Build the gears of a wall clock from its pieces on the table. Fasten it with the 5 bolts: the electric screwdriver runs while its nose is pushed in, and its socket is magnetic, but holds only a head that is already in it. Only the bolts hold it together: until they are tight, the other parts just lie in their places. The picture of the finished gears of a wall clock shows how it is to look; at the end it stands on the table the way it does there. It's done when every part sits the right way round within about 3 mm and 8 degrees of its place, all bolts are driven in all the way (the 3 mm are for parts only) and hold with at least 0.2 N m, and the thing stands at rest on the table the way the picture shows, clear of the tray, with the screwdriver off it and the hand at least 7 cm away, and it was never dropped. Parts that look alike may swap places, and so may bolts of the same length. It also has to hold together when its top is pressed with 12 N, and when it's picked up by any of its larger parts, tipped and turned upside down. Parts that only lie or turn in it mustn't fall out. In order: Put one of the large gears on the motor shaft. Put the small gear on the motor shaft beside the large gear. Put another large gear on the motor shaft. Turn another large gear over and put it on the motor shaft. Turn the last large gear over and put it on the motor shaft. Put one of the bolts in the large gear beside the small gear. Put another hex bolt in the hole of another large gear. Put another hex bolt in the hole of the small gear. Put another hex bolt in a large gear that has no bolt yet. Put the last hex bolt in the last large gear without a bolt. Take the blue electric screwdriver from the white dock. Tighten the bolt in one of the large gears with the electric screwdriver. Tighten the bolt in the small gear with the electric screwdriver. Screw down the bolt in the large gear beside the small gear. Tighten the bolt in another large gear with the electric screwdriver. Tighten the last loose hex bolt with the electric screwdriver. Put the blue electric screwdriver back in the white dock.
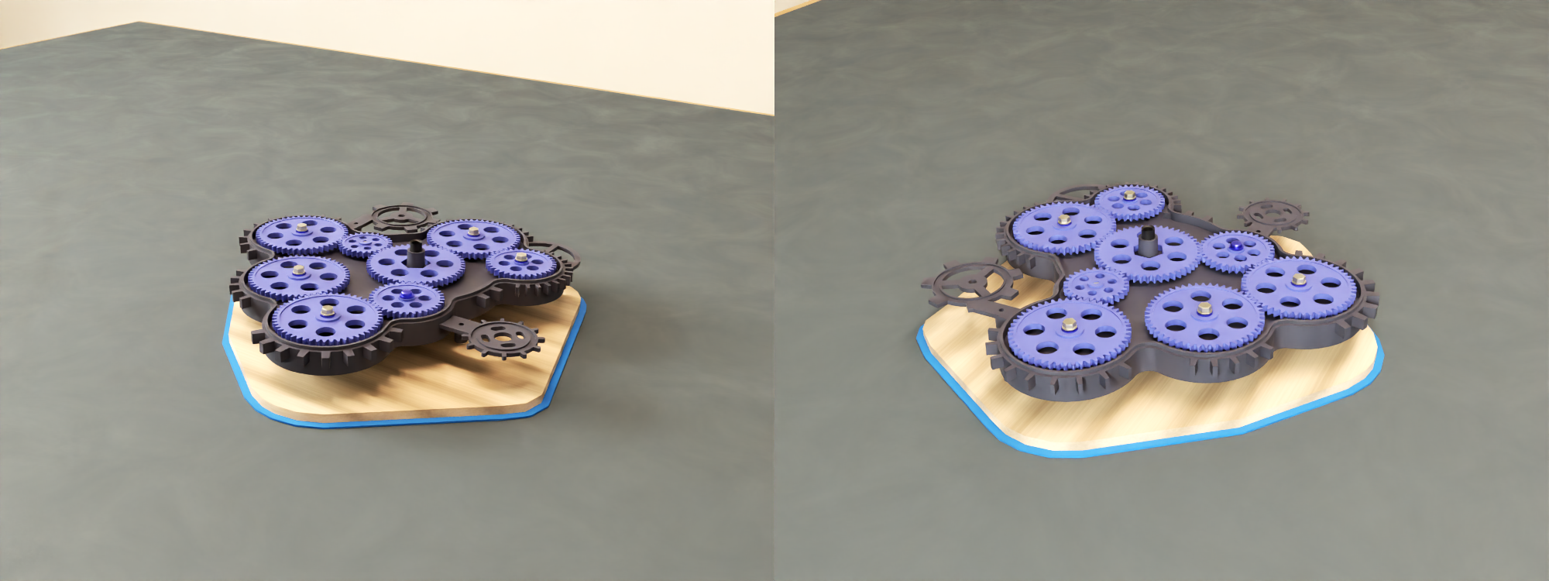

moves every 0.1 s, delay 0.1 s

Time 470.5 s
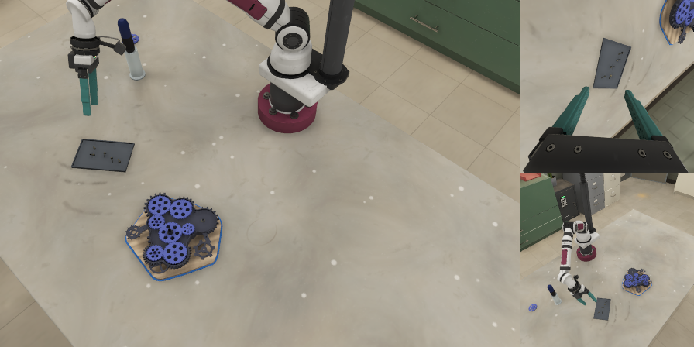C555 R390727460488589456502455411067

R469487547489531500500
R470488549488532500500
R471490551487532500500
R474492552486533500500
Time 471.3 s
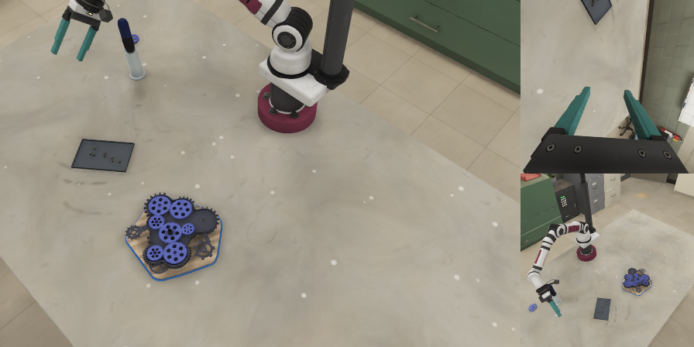C555 R369719502447572454437431464064

R497506553478534497504
R502511549477533496500
R507515546476532496500
R512520543475532496500
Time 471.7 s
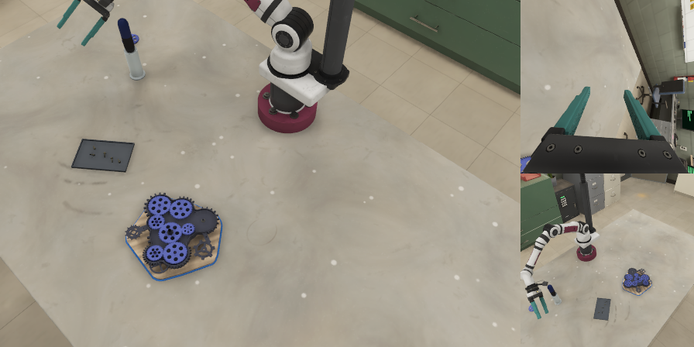C555 R367721524430561462430432519064

R515522541474531496497
R520526540474530496500
R524530538474530497500
R528532536474530497500
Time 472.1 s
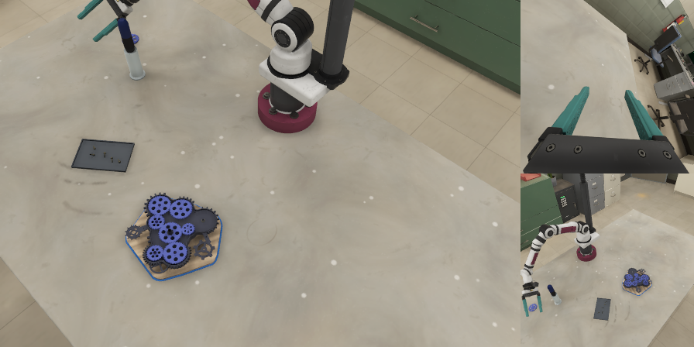C555 R374730541419553474446452569065

R532532534474530497500
R532529531477529498500
R530527527481526498500
R525522520486520498500
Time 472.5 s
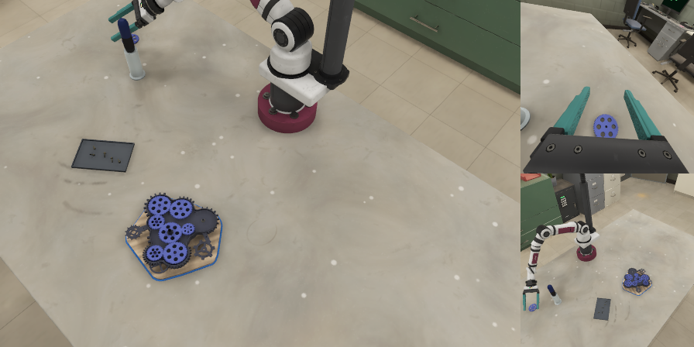C555 R387742555413549491481485597065

R518515513490514499500
R510508507495508499500
hold
hold
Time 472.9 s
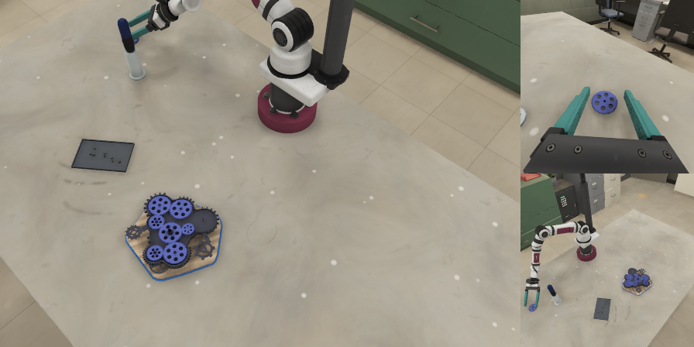C555 R395749561413550502503501600065

R500500499
hold
R500500500
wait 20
R500502499
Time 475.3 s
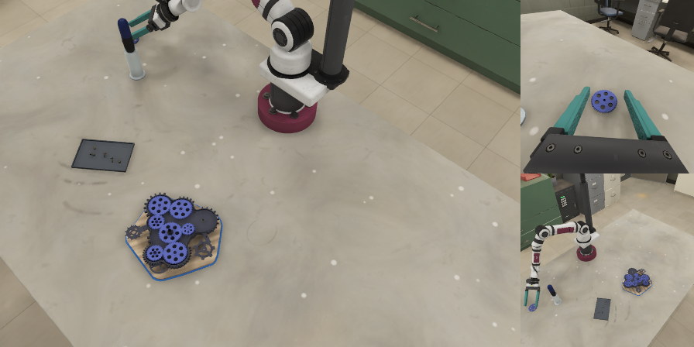C555 R395749561414550502503500600065

R500506498
R500509498
R500510499
R500509499
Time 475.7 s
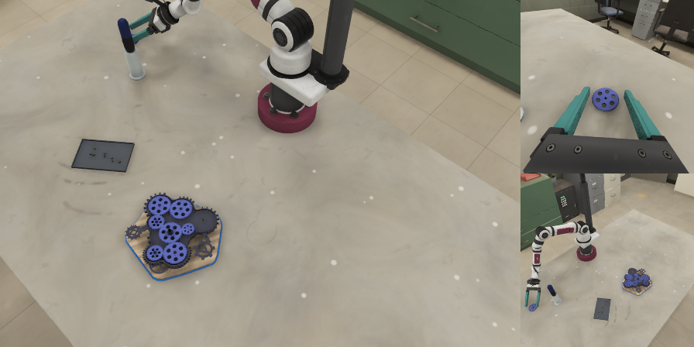C555 R395752561414550502503500600065

R500507500
R500505500
hold
hold
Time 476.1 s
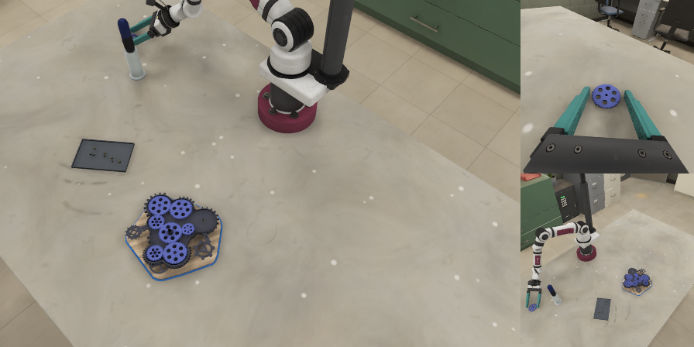C555 R395755561414550502503500600065

R500500500500500500497
hold
hold
R500500500500500500497
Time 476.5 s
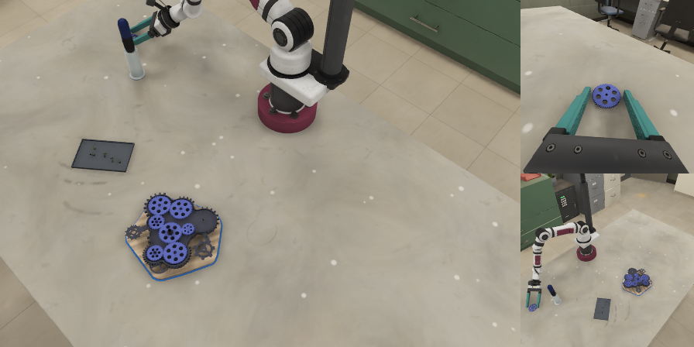C555 R395755561414550502503500600062

hold
R500500500500500500497
hold
R500500500500500500497
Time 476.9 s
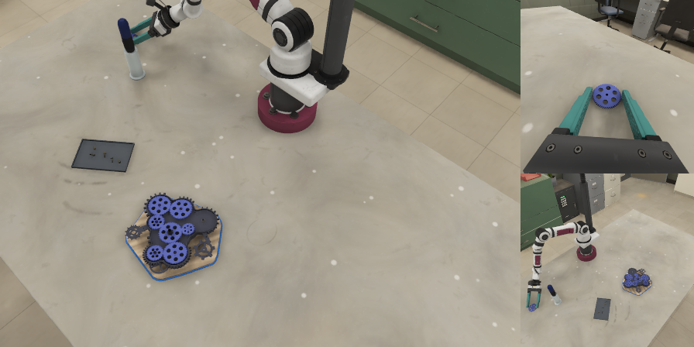C555 R395755561414550502503500600055

hold
R500500500500500500497
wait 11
R500496500
R500489500
R500483499504497500500
R500481498510492500500
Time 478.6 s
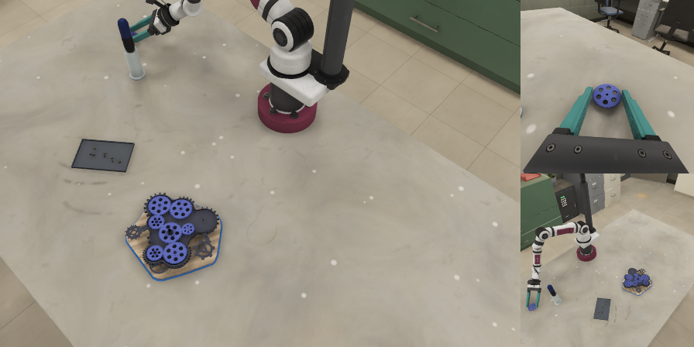C555 R395752561414550502503500600055

R500485496518487500500
R500492494525481500500
R500497492532476500500
R501499492538472501500
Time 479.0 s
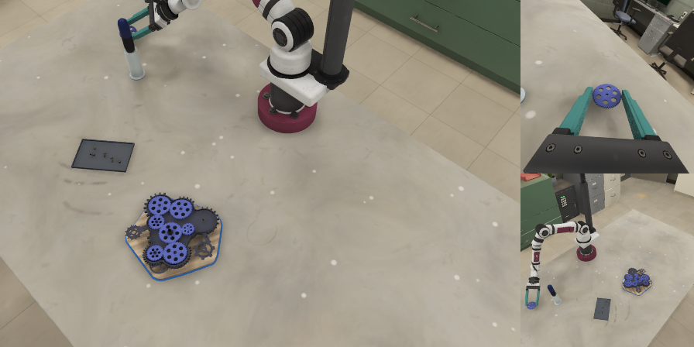C555 R395747559414551499482472594055

R501499492541469502500
R501499492542468503500
R501500491543468504500
R501500491543468504500
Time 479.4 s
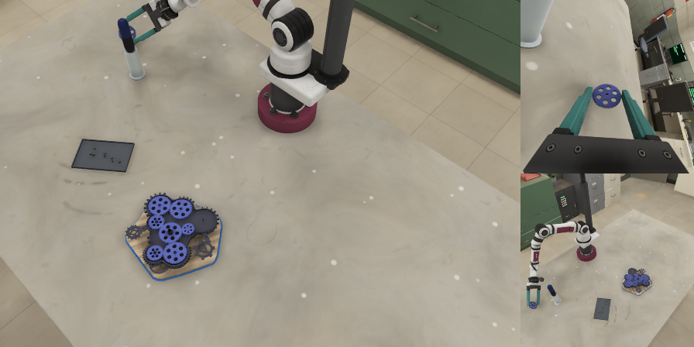C555 R395746556414551492454431556055

R501500491543467505500
R501500491543467506500
R501500491542467507500
R501499491542467508500
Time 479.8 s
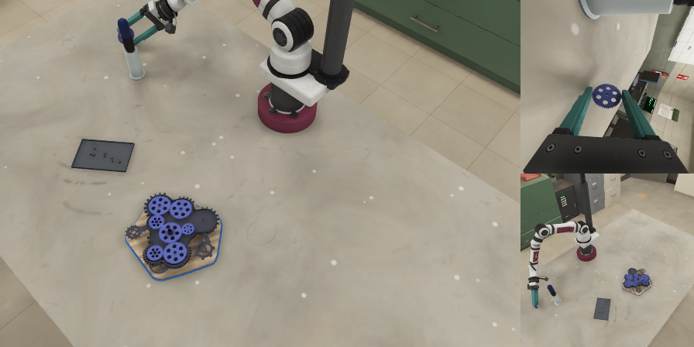C555 R395746552417553484452416473055

R502499492542466509500
R502500492541466509500
R501500492539467510500
R501500492537468510500
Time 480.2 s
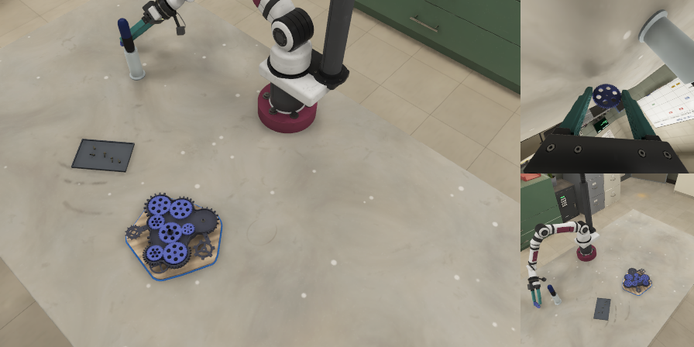C555 R396745548420555476489448416055

R501501493533472509500
R501501494528476508500
R501503495521482507500
R501507496514488505500
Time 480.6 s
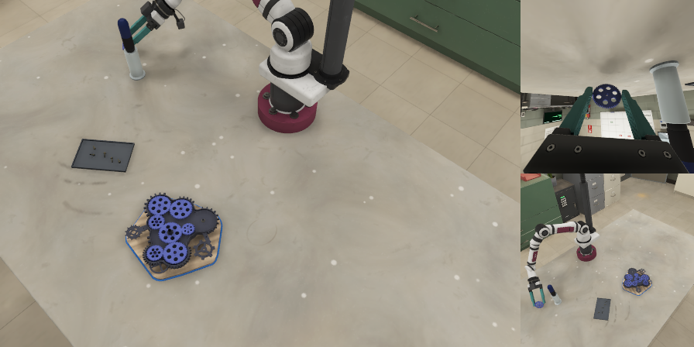C555 R396746545423557471528490405055

R501511498508493502500
R501513500504497498500
R502512501503500494500
R504507501504500489500
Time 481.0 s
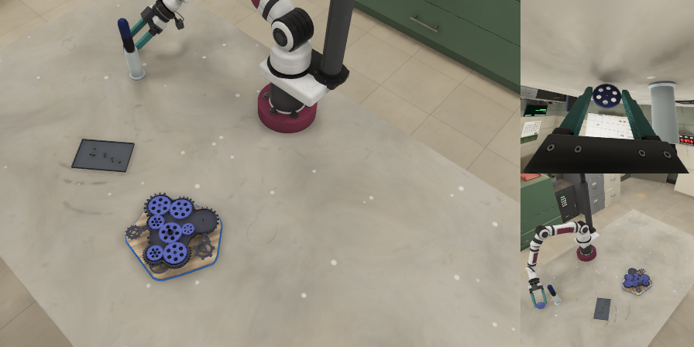C555 R397750544425559470537501407055

R505504501505500485500
R505504501506500484500
R504504502507500484500
R504504502507500484500
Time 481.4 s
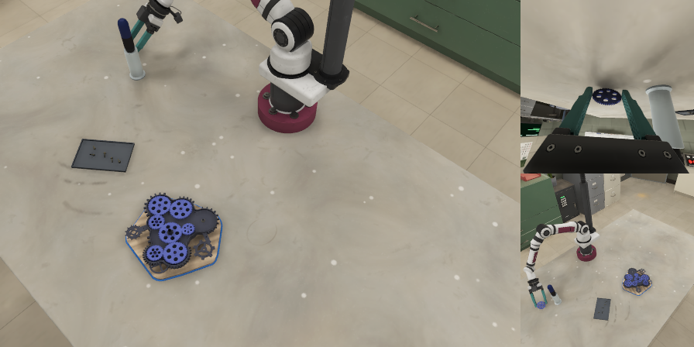C555 R399752545438574475537500407055

R504503502507501484500
R504503501507501484500
R504503501507500484500
R503504501507500484500
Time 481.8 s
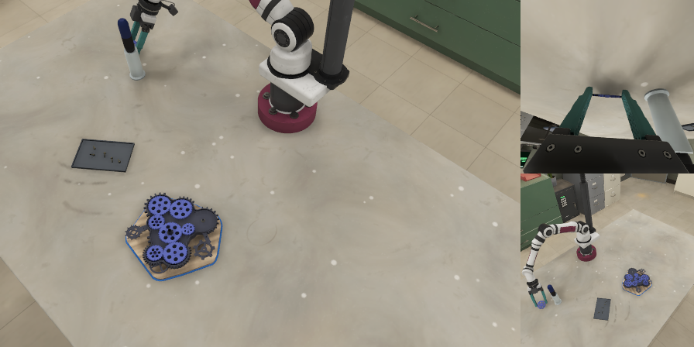C555 R400753545456588483537501407055

R502504501506500484500
R502504501506500483500
R503504501507500484500
R502504501507500484500
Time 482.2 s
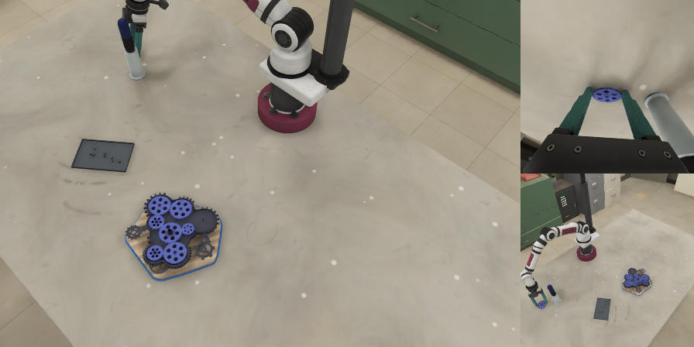C555 R401755546478597491538500407055

R502504501507500485500
R501503501506501487500
R501502500504501491500
R500501500502500496500
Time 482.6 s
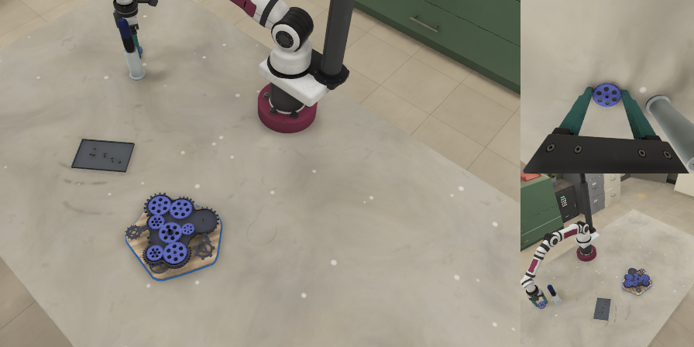C555 R402756546497600499537501407055

hold
hold
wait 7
R500500500500500500511
hold
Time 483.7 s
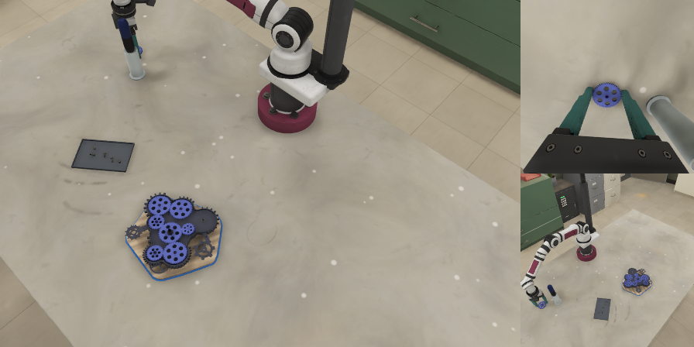C555 R402756546499600500537501407055

hold
hold
hold
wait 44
R497500498
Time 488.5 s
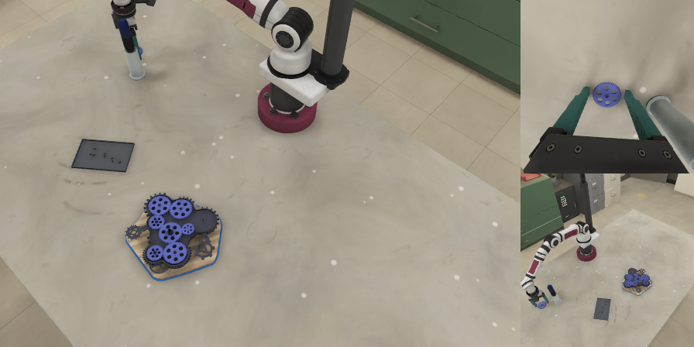C555 R402756546499600500537501407066

R495500497500499500496
R496500498
R499500499500500500496
hold
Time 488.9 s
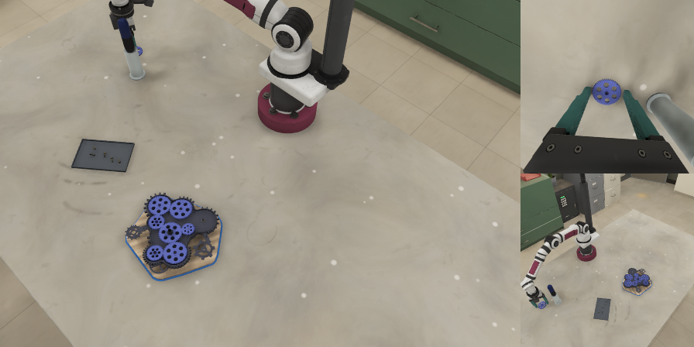C555 R400756545499600500538501408058

R499500500500500500496
hold
R500500500500500500496
hold
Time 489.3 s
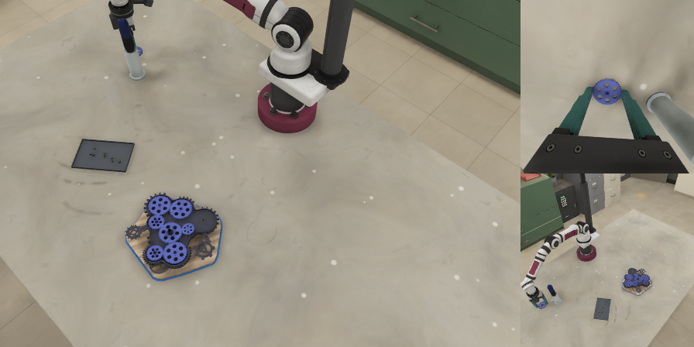C555 R400756545499600500538501407055

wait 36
R500495500
R499487500
R493477498500503501500
R483468494501507504500
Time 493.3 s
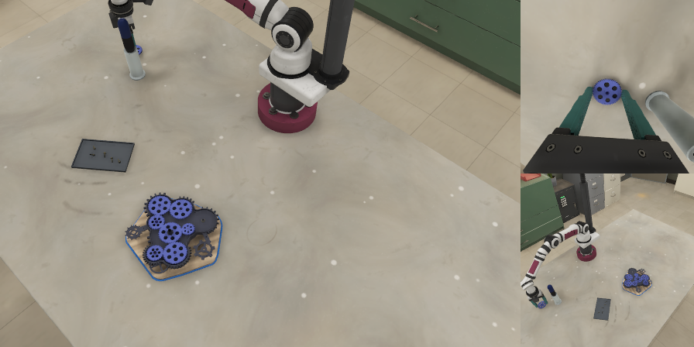C555 R400755545499600500538501407055

R476461486501511505500
R474458476501513506500
R476463467500512504500
R481471458500510502500
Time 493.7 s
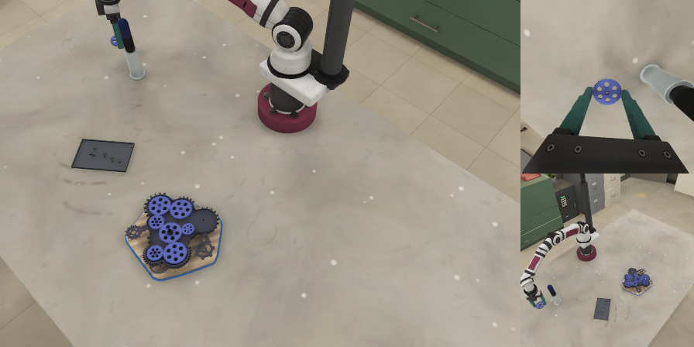C555 R392739540493600503525504403055

R491480451500508499500
R502488447500505496500
R511495445501503494500
R516500444501501492500
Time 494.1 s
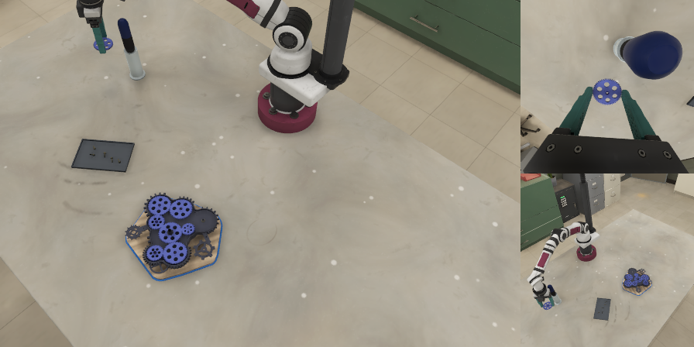C555 R387729521493600505513506401055

R519504445501500491500
R522506445502499491500
R525507447502499492500
R527506449502499492500
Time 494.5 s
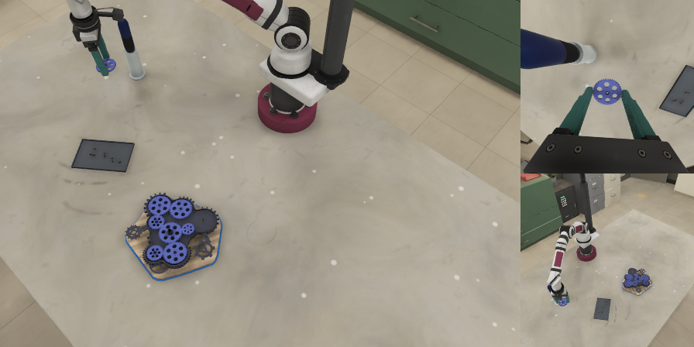C555 R394730498504600508513508401055

R529505452502498492500
R532505453503498493500
R533506453503498494500
R532506452502499495500
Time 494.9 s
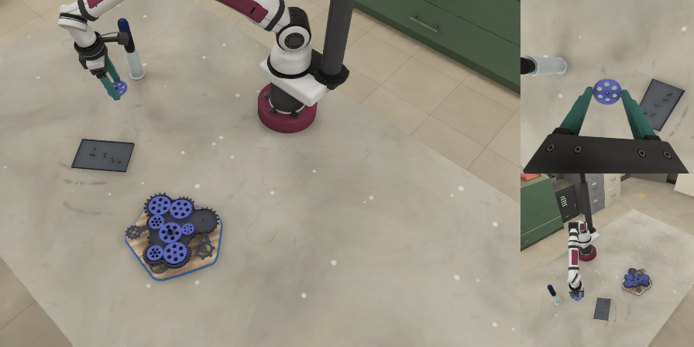C555 R406732478513598513516511402055

R531507453501500496500
R532507454501500497500
R532507453
R531505450499501500500
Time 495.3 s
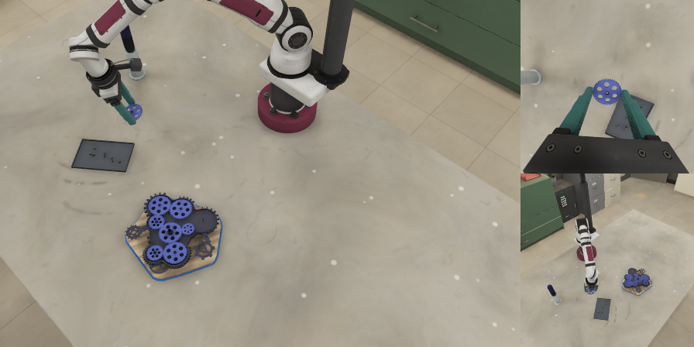C555 R418735458517597516517514402055

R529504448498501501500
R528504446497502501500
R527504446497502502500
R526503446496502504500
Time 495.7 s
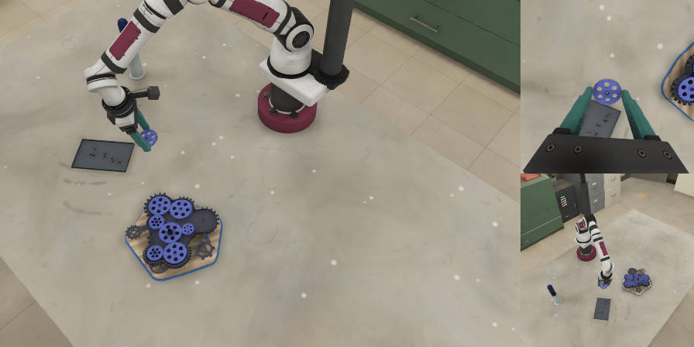C555 R430737437516597516515513402055

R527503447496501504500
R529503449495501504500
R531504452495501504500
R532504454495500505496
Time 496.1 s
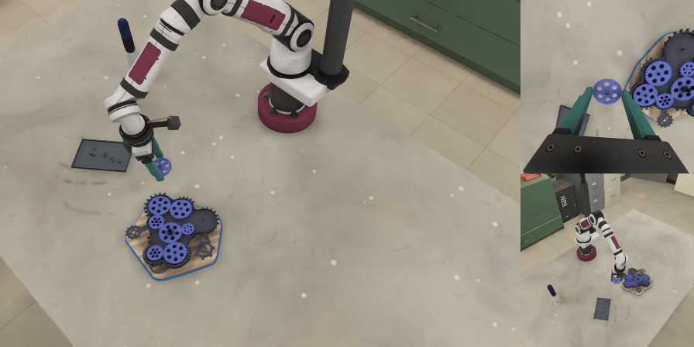C555 R440738418511599513513511401055

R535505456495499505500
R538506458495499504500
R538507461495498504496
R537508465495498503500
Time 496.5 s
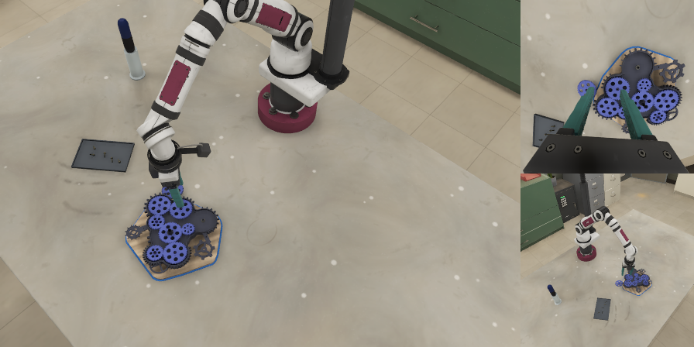C555 R456739398503600506512506401048

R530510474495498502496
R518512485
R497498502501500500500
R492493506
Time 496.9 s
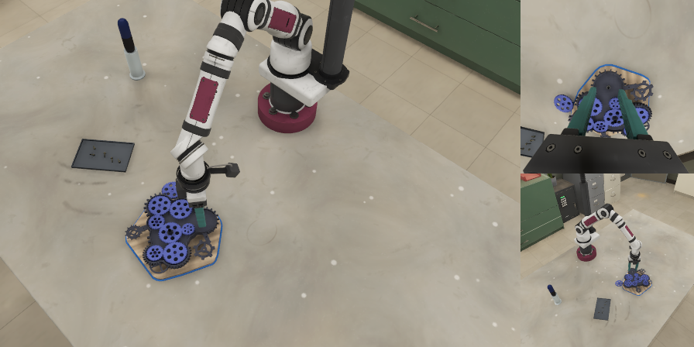C555 R467743387498600502514502401041

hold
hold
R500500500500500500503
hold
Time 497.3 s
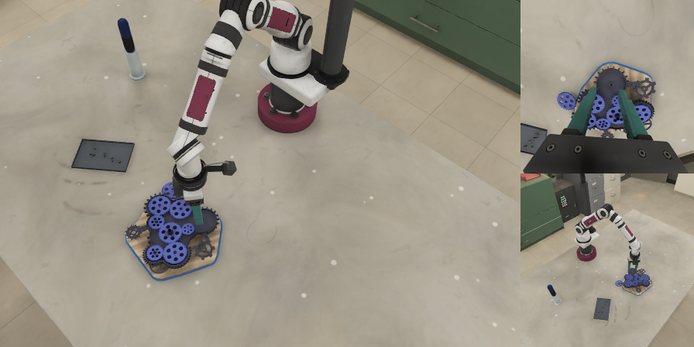C555 R465741388499600503514503401041

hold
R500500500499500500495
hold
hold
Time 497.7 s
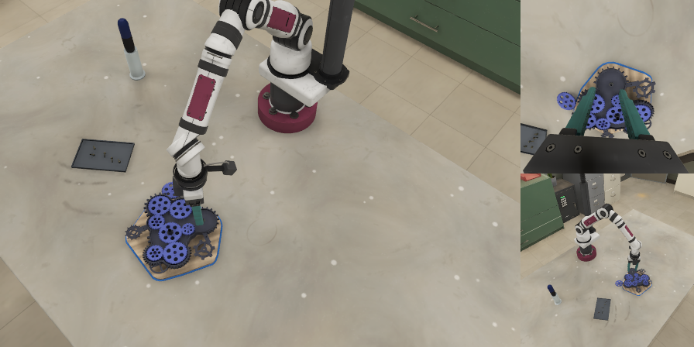C555 R465741388499600502514502401044

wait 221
R499500501500499500505
R497500504500495499500
R494499508500490499506
R490497513499483499500
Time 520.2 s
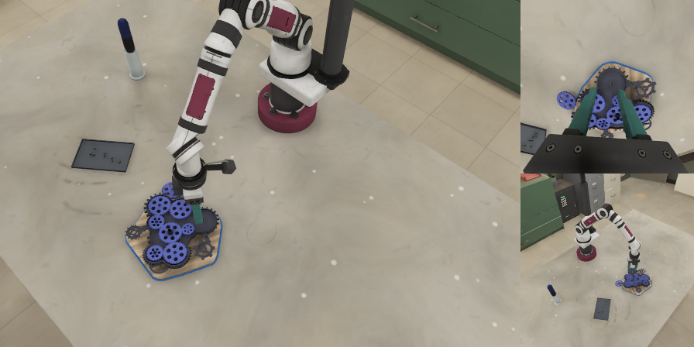C555 R465741389499600502515502401039

R487497517499477499506
R483498522499470500500
R479500526498466500506
R477501527498464500500
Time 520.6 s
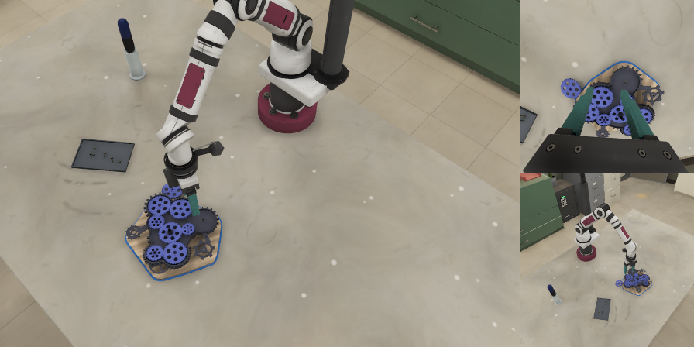C555 R460741396500600500546500411051

R477503527499464501506
R478504526499464502500
R479507524499467502500
R483512520499473502500
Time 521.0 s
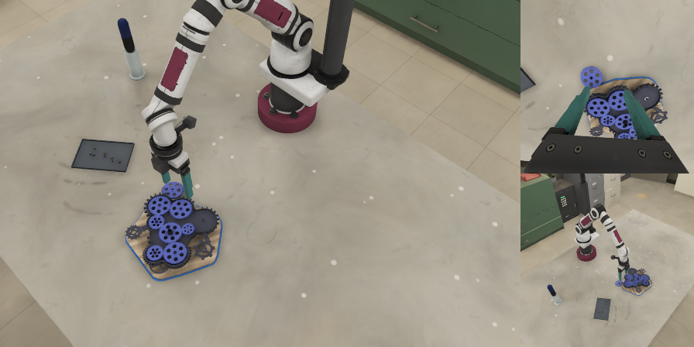C555 R452741405500600497580498440063

R488517515499480502500
R493518508500489502500
R497516503500495501506
hold
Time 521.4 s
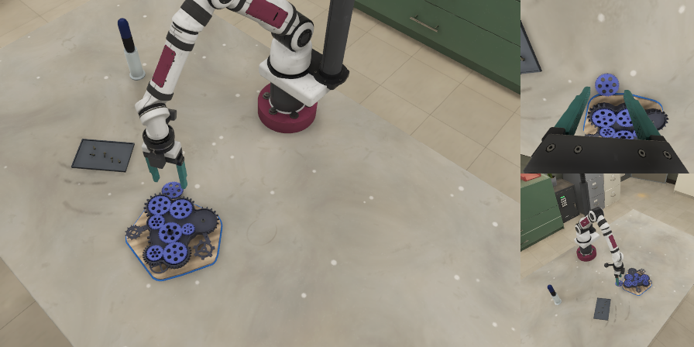C555 R446748413499600495596500472063

R500503500500500500497
hold
hold
hold
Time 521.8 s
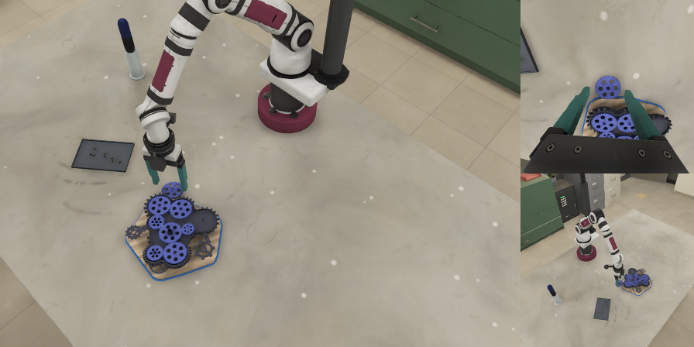C555 R445750413499600495596500474065

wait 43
R501504499
R502508499500500501500
R501510499
R501509500
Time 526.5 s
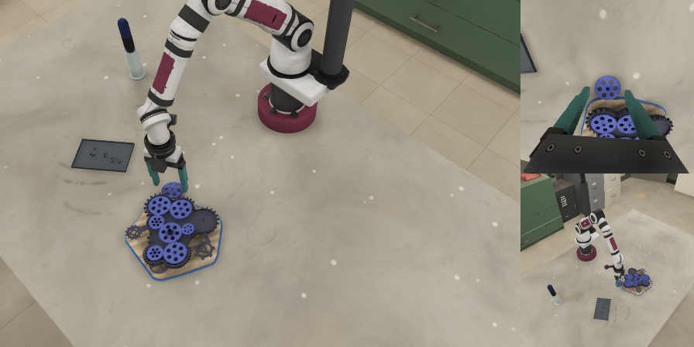C555 R446751413498600495596500474065

R500507500
R500506500500500500496
hold
R500501500500500500496
